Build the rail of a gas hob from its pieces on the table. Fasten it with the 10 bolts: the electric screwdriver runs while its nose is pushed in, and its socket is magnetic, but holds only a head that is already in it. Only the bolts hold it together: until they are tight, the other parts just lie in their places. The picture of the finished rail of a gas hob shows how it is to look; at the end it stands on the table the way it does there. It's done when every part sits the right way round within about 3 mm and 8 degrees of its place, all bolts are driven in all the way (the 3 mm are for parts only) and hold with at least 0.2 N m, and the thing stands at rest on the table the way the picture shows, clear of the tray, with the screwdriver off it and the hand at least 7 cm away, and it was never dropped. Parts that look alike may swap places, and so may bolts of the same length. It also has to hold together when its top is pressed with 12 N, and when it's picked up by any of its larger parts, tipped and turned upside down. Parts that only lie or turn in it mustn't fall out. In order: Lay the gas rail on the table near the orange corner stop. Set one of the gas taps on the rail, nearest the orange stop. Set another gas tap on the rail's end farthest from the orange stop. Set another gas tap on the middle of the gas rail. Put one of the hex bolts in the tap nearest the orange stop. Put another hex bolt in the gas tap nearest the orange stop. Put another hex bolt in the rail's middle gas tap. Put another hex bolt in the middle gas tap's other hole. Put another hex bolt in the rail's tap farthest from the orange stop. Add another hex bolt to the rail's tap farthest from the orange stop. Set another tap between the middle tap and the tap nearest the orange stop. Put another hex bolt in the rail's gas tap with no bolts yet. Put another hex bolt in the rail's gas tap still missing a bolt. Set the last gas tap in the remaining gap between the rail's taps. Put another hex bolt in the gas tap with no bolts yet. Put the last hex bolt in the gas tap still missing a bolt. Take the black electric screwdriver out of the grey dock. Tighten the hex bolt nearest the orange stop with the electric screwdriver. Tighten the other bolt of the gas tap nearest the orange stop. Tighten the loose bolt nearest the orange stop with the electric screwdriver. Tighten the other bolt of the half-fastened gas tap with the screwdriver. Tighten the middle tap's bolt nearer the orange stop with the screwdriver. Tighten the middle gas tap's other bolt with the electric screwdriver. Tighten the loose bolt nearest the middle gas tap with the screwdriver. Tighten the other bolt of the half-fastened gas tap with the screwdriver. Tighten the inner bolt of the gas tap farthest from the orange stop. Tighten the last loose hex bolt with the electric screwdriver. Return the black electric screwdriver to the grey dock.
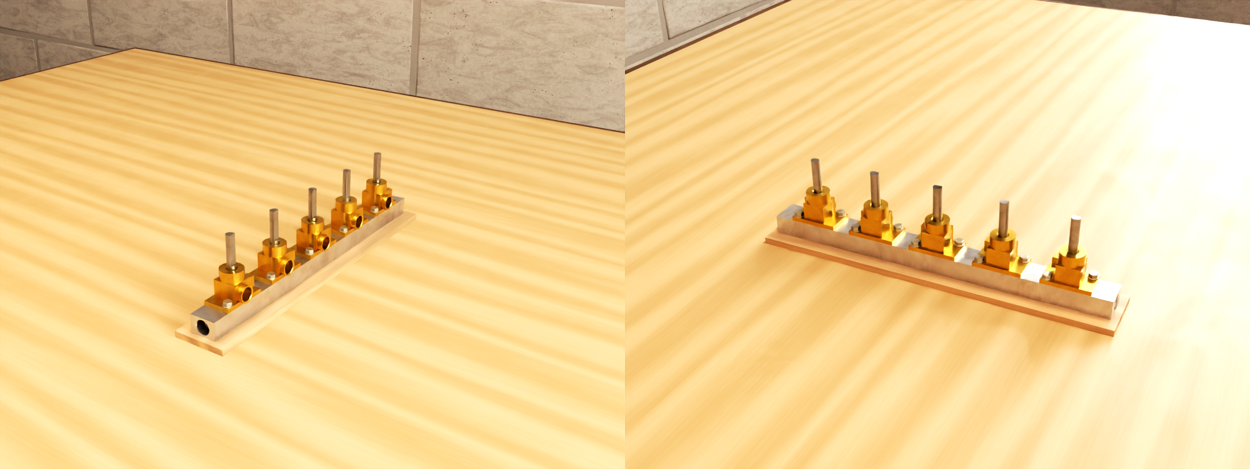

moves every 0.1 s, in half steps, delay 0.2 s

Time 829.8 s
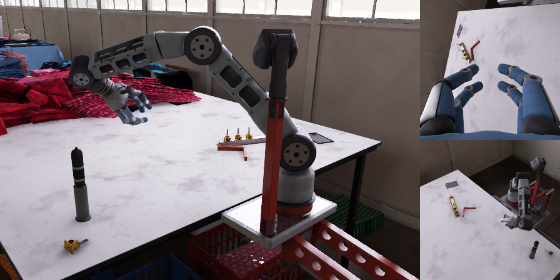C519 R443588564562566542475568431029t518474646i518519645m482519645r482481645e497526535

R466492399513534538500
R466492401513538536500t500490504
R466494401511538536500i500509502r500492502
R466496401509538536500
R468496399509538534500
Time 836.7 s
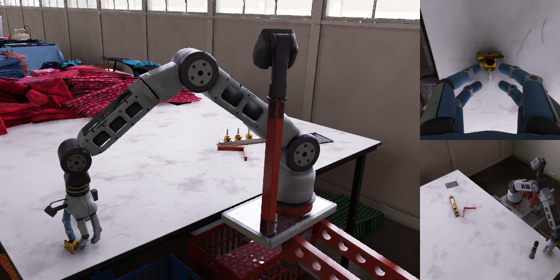C519 R416653475497600507426493567031t518476646i518524647m482524647r482476647e492539501

R500504500
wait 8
Rt500501500i500498500m500498500r500501500
Rt500505500i500495500m500495500r500505500
hold
Rt500505500i500495500m500495500r500505500
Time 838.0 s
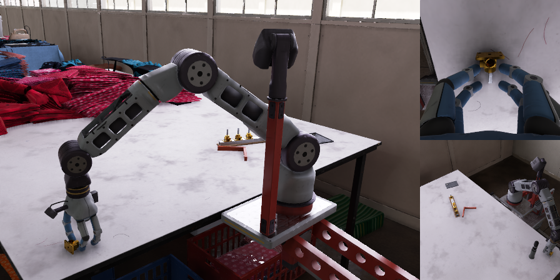C519 R416654475497600507426493567031t518476646i518523647m482524647r482476647e491540501

Rt500501500i500499500m500499500r500501500
Rt500503499i500495498m500495498r500504498
Rr500504499
Rt500503499i500495499r500504499
Rt500503499m500498500
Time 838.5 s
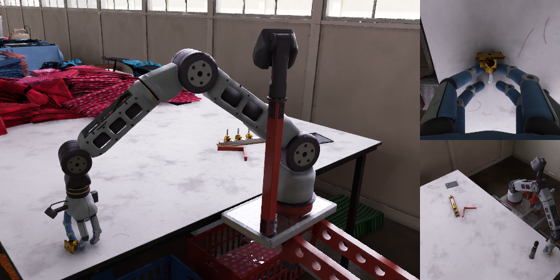C519 R416654475497600507426493567021t518481647i518518647m482518646r482482646e491540501

R500498500504500504500
R500498498508500508500
R498494496508498508500m500499500r500501500
R496494496504496506500
R496492496502494502500t500503499
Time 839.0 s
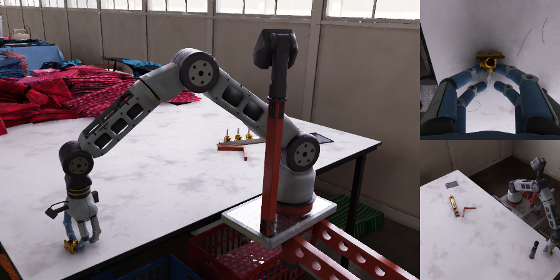C519 R416654475494599510427489567019t518482646i518517647m482514645r482485645e492539500

R496492496500494500500
R496490496500494498500
R496492496
R496496496498498500500
R498498498498498500500i500496499
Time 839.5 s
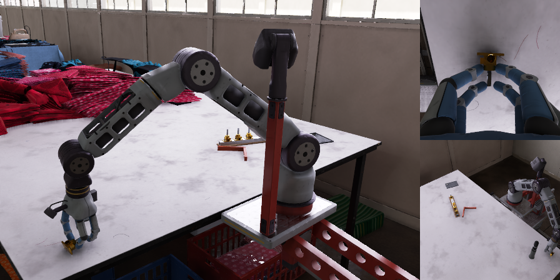C519 R415652474492599512424486563019t518482646i518517647m482514645r482486645e493539499

hold
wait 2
Rt500505499i500493498m500497499r500503499
Ri500492497m500496499r500504499
hold
Rt500506498i500492497m500497499r500503499
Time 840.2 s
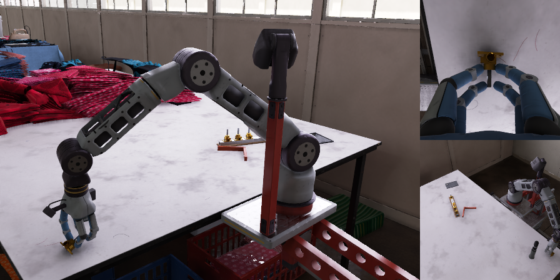C519 R414651474492599511423487562018t518482646i518517647m482513645r482487645e493539499

R500498500
R496496496500498498500
R492492492502496494500
R488490488508494488500
R484492484514494482500
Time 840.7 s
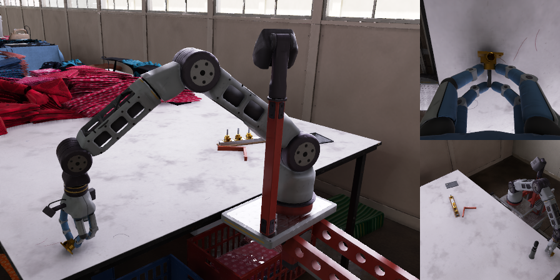C519 R414651474493599511422487562017t518483646i518516646m482509644r482491644e492539499

R482496484517496478500
R484498484517498478500
R484500484517498478500
R486502484514498482500
R488504488508498486500
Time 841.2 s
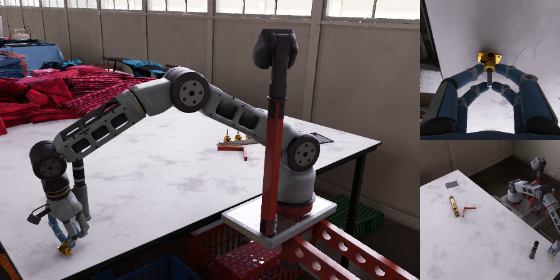C519 R410649470508597522418494557017t518483646i518516646m482509644r482491644e485553494

R492504492502500492500
R496504496500500496500
hold
hold
R500502500
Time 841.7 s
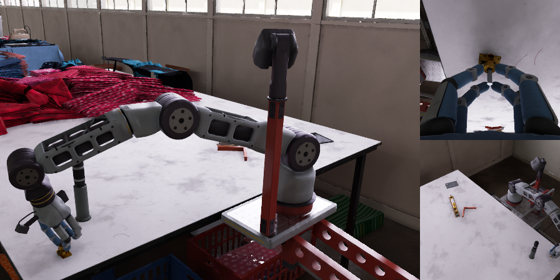C519 R408649468519594528417499556017t518483646i518516646m482509644r482491644e479568490

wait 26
Ri499492497
Ri499492497
Ri499492497
Ri499492498
Ri499492498
Ri499492498
Ri499492497
Ri499492497
Ri499492497
Ri499492497
Ri499492497
Ri499492497
Ri499492498
Ri499492498
Ri499492498
Ri499492497
Ri499492497
Rt500508497i499488495m500496498r500504498
Rt500509497i499487495m500495498r500505498
Ri499486495m500495498r500505498
Ri499487495
Ri499487495
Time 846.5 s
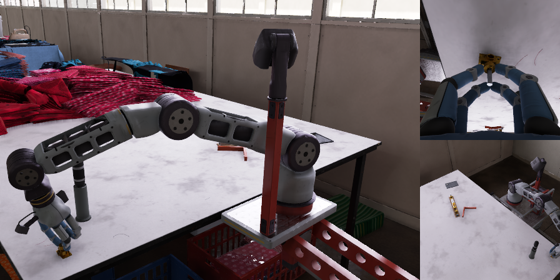C519 R408649468519594529417499556016t518484646i518516646m482507643r482493643e479568490

Ri499487495
Ri499487495
R500500500i499487495
R500492500i499487495
R500480500i499487495
R500468500i499487495
R500464500i499487495
R498476500i499487495
Ri499487495
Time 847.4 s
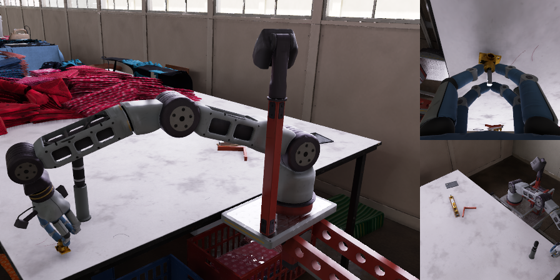C519 R408645468519594529417499556016t518483646i518516646m482507643r482493643e480566490

R500498500i499487495
Ri499487495
Ri499487495
R500500500i498487495
Ri498487495
Ri498487495
Rt500509497i498487495
Ri498487495
Ri498487495
Ri498487495
Ri498487495
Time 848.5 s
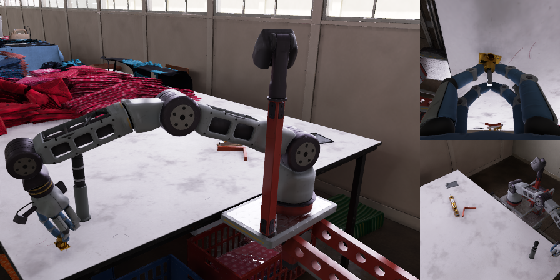C519 R408642468519594529417499556016t518483646i518516646m482507643r482493643e480565490

Ri498487495
Ri498487495
Ri498487495
Ri498487495
Ri498487495
Ri498487495
Ri498487495
Ri498487495
Ri498487495
Ri498487495
Ri498487495
Ri498487495
Ri498487495
Rt501510496i498487495
Ri498487495
Ri498487495
Ri498487495
Ri498487496
Ri498487496
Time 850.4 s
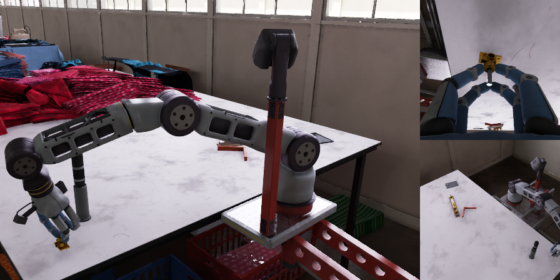C519 R408642468519594529417499556016t519484646i518516646m482507643r482493643e480565490

Ri498487495
Rt499509497i498486495
Ri498486495
Ri498486495
Ri498486495
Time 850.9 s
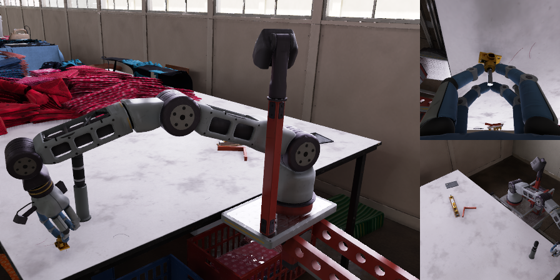C519 R408642468519594529417499556016t519484646i518516647m482507643r482493643e480565490

Ri498486495
Ri498486495
Ri498486495
Ri498486495
Ri498487495
Ri498487495
Ri498486495
Ri498486495
Ri498486495
Ri498486495
Ri498486495
Ri498486494
Ri498486494
Ri498486494
Ri498487495
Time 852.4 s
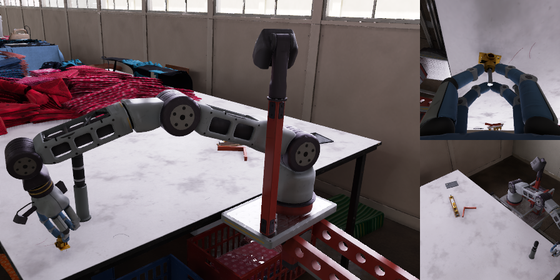C519 R408642468519594529417499556016t518484646i518516647m482507643r482493643e480565490

Ri498487495
Ri498487495
Ri498487495
Ri498487495
Ri498487495
Ri498487495
Ri498487495
Ri498487495
Ri498487495
Ri498487495
Ri498487495
Ri498487495
Ri498487495
R502498506i498487495
R512498520i498487495
R523496537498498498500i498487495
R533494555496496496500i498487495
R542494571494496494500i498487495
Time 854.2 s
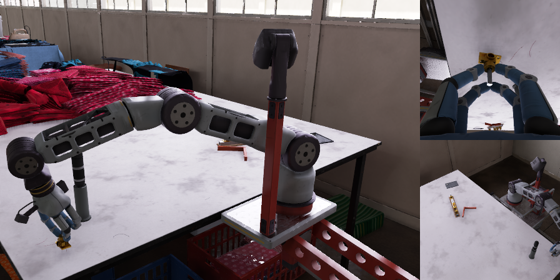C519 R409642470519594529417499556016t518484646i518516646m482507643r482493643e481563491

R550492585492494494500i498487495
R556494591490492492500i498487495
R558492595488492492500i498487495
R556494597488492492500i498487495
R556492597488492494500i498487495
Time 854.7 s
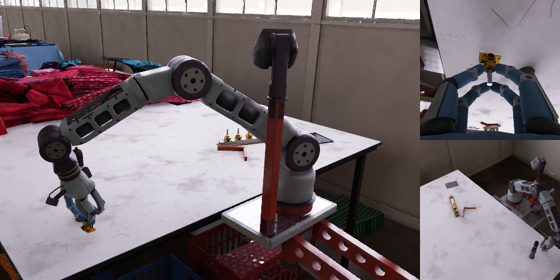C519 R421641489522595524415507552016t518484646i518516646m482507643r482493643e488542504

R556494597486492494500i498487495
R556494597486492494500i498487495
R556494597486490494500i498487495
R556494595484490494500i498487495
R556494597484490494500i498487495
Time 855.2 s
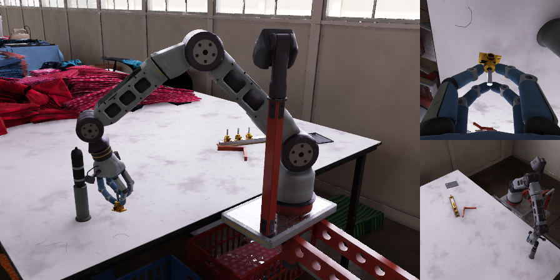C519 R437640515526596514412518543016t518484646i518516646m482507643r482493643e498527520

R556494597484490494500i498487495
R558494597484488496500i498487495
R558496599484488496500i498487495
R558496597484488496500i498487495
R556498597484488498500i498487495
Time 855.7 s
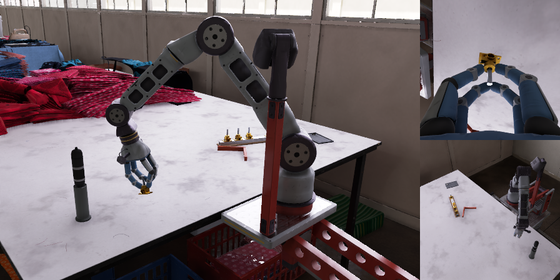C519 R452638540529596502409527531016t518484646i518516646m482507643r482493643e507518536

R556498597484486500500i498487495
R558498597484486500500i498487495
R560498597486486500500i498487495
R558496595488486502500i498487495
R558494593490486504500i498487495
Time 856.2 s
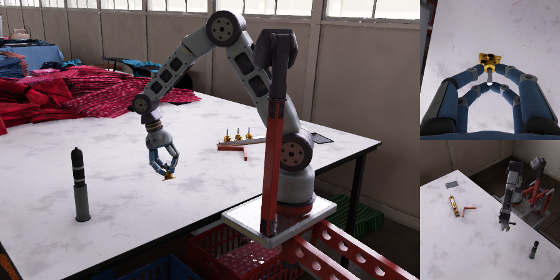C519 R468638566530595490406532515016t518484646i518516646m482507643r482493643e515515551

R558494593492486506500i498487495
R560494595496486506500i498487495
R560492595498484506500i498487495
R560490593500484508500i498487495
R560490593502484510500i498487495
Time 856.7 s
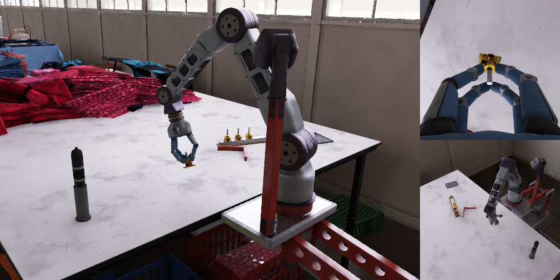C519 R484637592528595485404528500016t518484646i518516646m482507643r482493643e524513563

R562490593504484512500i498487495
R562490593506484512500i498487495
R564488590510482512500i498487495
R562488591512482512500i498487495
R564486588512484512500i498487495
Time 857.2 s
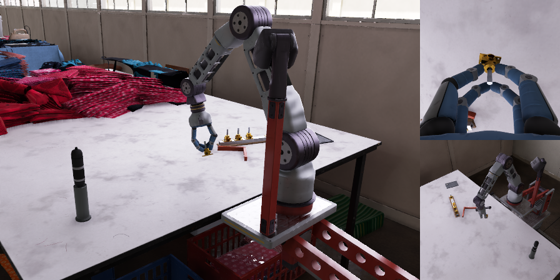C519 R501634617520597490403518486016t518484646i518516646m482507643r482493643e536511571

R564486588514484512500i498487495
R564484588514484514500i498487495
R564486586514484514500i498487495
R566488586516484514500i498487495
R566488586516486512500i498487495
